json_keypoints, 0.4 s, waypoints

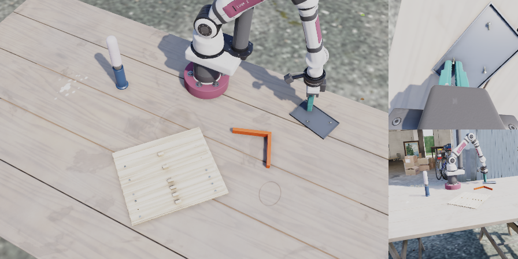R -54 385 16, -5 15 -99, 95 30 0, 6. Camera 862 392 1091, -49 -25 -83, -46 89 0
{"arm": {"points": [-48.3, 367.2, 134.7, -66.4, 380.9, 16.2, -41.6, 388.8, 16.2]}}

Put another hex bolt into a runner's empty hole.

{"arm": {"points": [-45.5, 366.2, 150.9, -59.9, 381.2, 32.3, -40.8, 387.4, 32.5]}}
